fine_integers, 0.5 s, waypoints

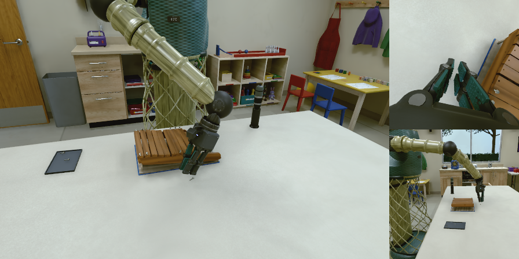R 820 43 54, 17 -41 -90, -91 -42 2, 12. Base. Camera 1463 5 517, -89 8 -45, 8 100 2
82020,4347,5381,23881,-15133,5385,1227,0,0,0

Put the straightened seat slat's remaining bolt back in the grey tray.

82006,4279,4833,23913,-15146,5411,1227,-3,0,6
